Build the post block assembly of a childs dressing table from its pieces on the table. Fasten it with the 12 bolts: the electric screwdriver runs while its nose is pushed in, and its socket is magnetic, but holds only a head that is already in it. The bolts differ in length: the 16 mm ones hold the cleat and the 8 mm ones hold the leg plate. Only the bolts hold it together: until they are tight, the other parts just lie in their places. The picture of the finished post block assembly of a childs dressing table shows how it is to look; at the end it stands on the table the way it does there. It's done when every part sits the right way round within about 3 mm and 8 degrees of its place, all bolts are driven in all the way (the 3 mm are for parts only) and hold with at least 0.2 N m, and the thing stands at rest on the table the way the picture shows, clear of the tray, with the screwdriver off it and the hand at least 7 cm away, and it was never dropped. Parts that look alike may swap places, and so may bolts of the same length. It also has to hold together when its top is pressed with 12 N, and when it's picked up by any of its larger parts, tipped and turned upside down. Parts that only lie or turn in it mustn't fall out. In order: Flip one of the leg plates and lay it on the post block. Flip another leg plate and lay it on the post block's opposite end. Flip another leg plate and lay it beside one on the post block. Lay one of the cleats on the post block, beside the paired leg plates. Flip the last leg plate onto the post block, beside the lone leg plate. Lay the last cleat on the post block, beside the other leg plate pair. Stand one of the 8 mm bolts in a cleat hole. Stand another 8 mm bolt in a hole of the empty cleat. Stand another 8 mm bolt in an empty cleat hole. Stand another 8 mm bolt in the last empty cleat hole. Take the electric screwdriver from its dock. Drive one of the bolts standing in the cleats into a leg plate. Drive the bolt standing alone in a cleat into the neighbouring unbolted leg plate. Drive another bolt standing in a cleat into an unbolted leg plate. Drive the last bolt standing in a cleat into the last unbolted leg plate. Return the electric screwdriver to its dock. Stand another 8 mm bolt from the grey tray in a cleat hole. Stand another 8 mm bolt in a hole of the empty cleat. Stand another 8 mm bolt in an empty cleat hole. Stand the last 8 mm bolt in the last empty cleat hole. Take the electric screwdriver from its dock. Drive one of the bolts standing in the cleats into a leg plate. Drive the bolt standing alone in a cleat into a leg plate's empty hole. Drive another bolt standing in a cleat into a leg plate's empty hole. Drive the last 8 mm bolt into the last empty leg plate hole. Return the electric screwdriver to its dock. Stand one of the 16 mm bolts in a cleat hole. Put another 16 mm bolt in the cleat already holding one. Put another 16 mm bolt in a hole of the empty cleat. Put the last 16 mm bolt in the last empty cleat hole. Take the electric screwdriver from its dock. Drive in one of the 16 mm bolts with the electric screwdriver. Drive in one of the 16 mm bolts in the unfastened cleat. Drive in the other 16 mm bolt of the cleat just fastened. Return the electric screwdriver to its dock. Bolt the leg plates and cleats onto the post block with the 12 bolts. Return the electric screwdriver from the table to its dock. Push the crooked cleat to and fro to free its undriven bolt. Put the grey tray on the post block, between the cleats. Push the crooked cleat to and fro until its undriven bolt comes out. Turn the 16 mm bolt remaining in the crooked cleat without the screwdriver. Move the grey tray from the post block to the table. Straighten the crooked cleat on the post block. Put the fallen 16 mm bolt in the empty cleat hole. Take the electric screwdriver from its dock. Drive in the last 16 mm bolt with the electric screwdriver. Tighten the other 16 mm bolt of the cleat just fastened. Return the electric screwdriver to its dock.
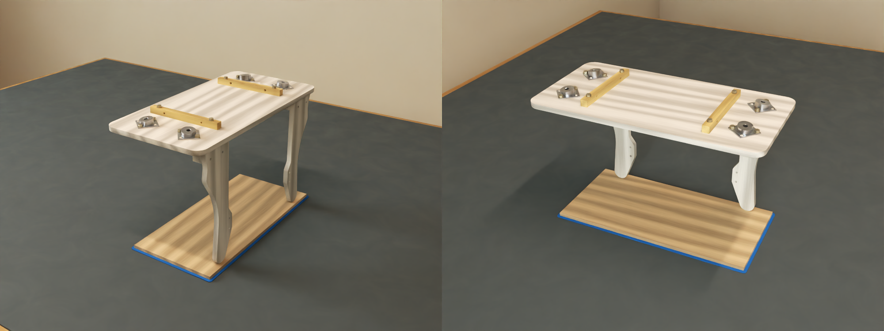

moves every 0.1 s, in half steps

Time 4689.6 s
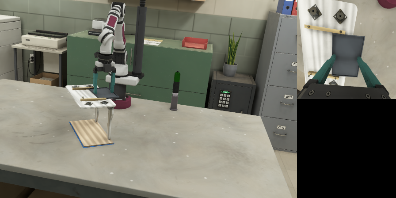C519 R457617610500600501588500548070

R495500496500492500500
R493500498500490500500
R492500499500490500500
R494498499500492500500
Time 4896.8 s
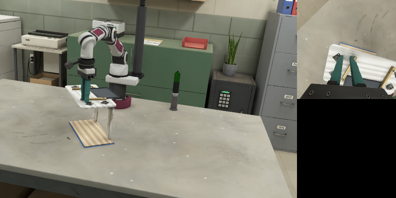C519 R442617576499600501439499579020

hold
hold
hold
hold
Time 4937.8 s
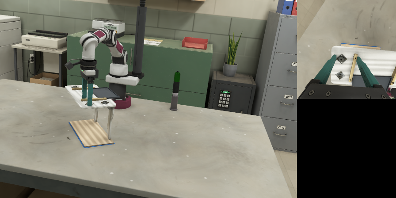C519 R444618574499600501455499589065

hold
hold
hold
hold
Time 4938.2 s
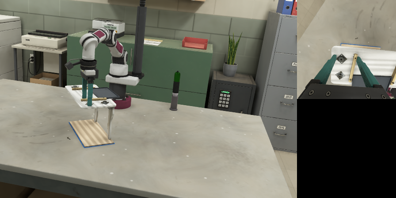C519 R444618574499600501455499589065

hold
hold
hold
R502500499500496500514
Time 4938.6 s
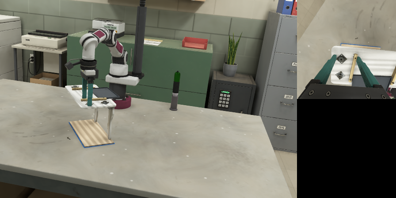C519 R444618574499600501455499589065

R502500499500496500511
hold
hold
R500498500
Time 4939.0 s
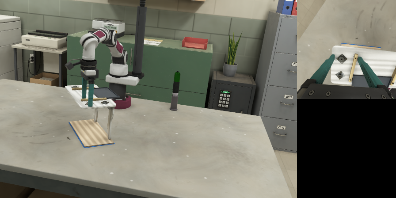C519 R444618574499600501453499588076

R500488500500500500500
R500480500
R499476498
R499478498500514500500
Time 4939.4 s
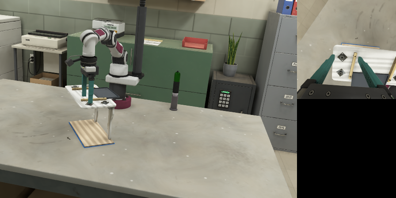C519 R444613574499600501454499589076

R498488501500554500500
R500496500500592500460
R500500500500608500460
R500502500500612500460
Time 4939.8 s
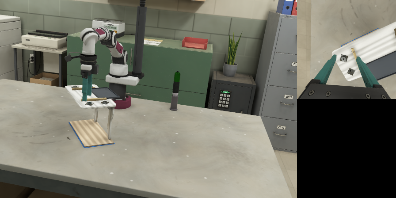C519 R444612574499600501517500599058

R501502502500612500460
R503500500500612500463
R501500502500612500500
R501500502500612500500
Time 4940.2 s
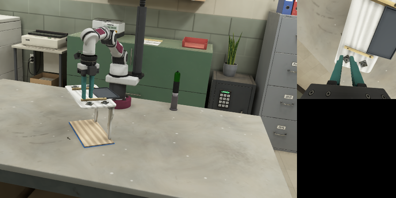C519 R444613574499600500584500555014

R500500500502612499500
R509500508500602497500
R534500532500564500500
R561498555500530500500
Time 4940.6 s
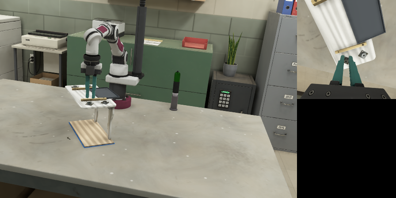C519 R449613578500600500600500499014

R573498565500514500500
R567498557500510500500
R539498533502506499500
R514498512
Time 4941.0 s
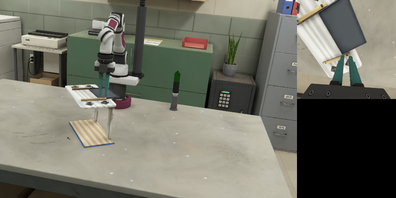C519 R460612588500600499600500493014

hold
hold
hold
hold
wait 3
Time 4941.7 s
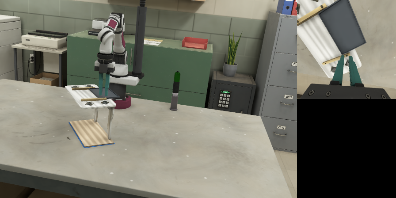C519 R460612588500600500600500493014

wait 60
R500502500
R500508500
R501512502
R501512502
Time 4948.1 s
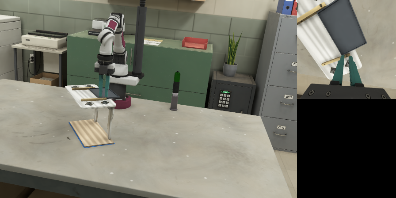C519 R460614588500600500600500493014

R501510502
R501508502
R501506502
hold
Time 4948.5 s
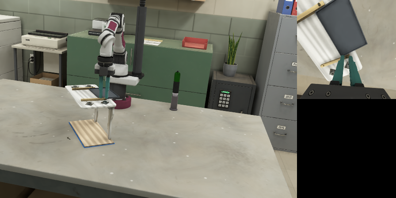C519 R460616588500600500600500493014

R500502500
hold
hold
hold
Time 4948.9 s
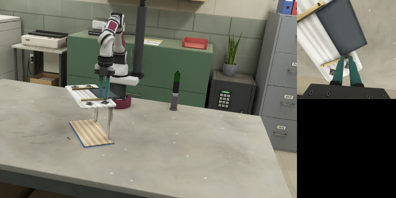C519 R460616588500600500600500493014

hold
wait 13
R500500500500500500486
hold
hold
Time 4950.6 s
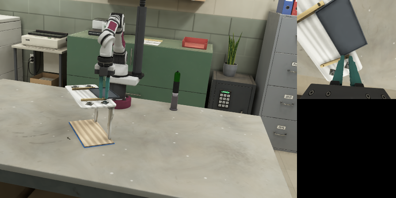C519 R460616588500600500600500493007

hold
hold
hold
hold
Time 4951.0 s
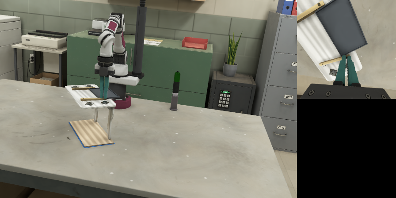C519 R460616588500600500600500493005

hold
hold
hold
hold
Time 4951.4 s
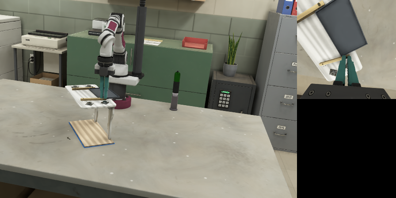C519 R460616588500600500600500493005

hold
hold
R501500502500494500500
R501500502500480500500
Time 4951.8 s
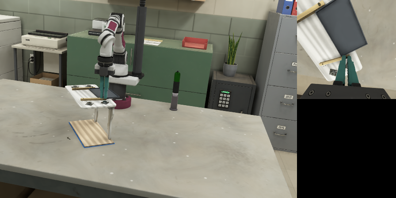C519 R460616588500600500600500493005

R501500502500468500500
R501500502500462500500
R501500502501462502500
R501500502503462500500
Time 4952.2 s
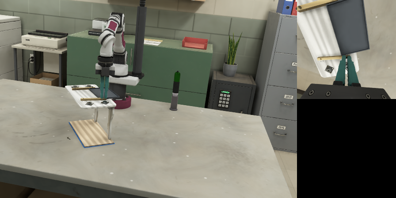C519 R460616588500600500598501519005

R501500502502460499500
R501500502500460500500
R501500502500462500500
R501500502502462499500
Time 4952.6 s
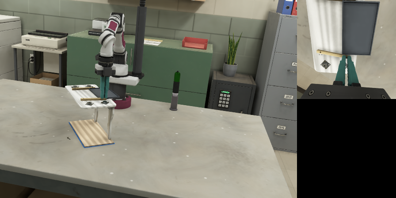C519 R460616588499600500591501542005

R501500502502466499500
hold
R501500502500494500500
hold
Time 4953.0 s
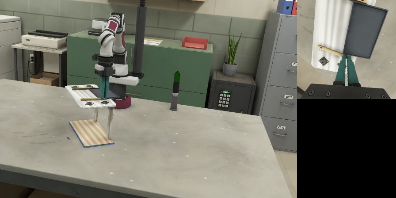C519 R460616588500600500581500558005

hold
hold
hold
hold
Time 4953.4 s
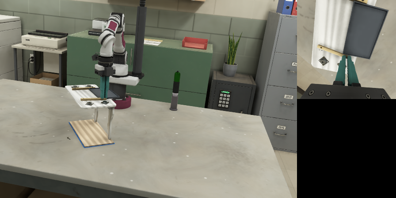C519 R460616588500600500581500558005

hold
R500500500503500500514
R500500500503500500509
R501500502500500500500
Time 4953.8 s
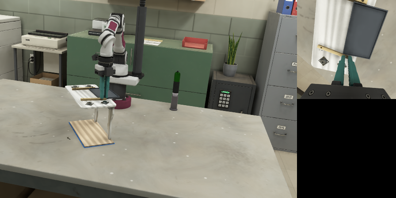C519 R460616588500600501581500558016

R500500500
hold
hold
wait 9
R500498500
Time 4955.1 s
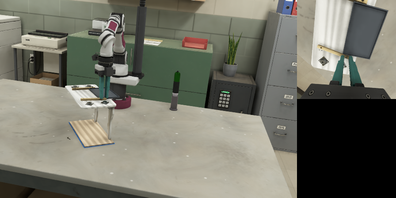C519 R460616588500600501581500559014

R500494500
R500490500
R500486500
R500486500
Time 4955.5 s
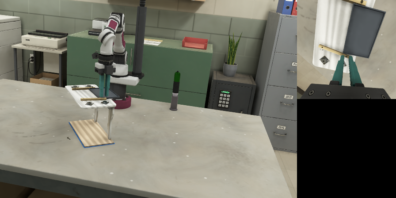C519 R460613588500600500581500558014

R500488500
hold
hold
hold
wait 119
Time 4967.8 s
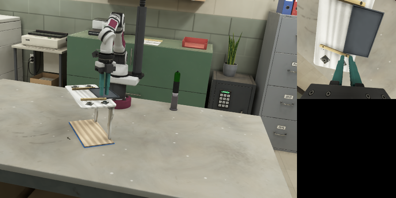C519 R460612588500600501581500558014

R500500500500522500500
R500500500500562500500
R500500500500592500500
R500500500500602500500
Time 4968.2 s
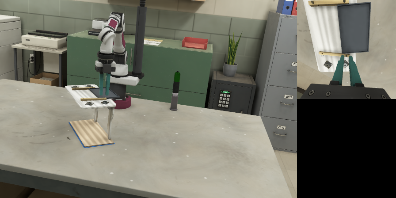C519 R460612588500600500594500533014

R500500500500602500500
R500500500500604500500
R500500500500604500500
R500500500500604500500
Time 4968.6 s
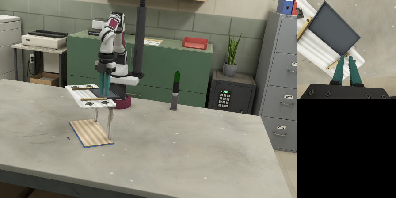C519 R460612589499600500587501451014

R500500500499604498500
R500500500499604498500
R500500500500602500500
R500500500500602500500
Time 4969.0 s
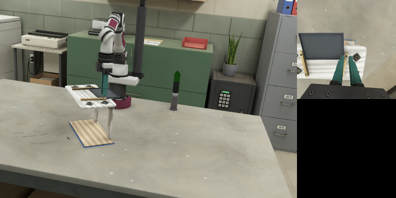C519 R460612589499600500531500405014

R500500500500604500500
R498500501500604500500
R498500501500604500500
R500500500500602500500
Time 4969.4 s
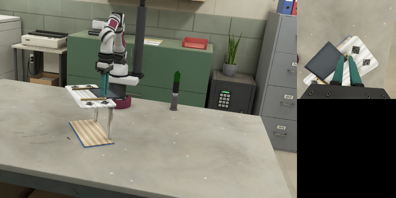C519 R460612589499600500457500410014

R500500500500580500500
R500500500500542500500
hold
hold
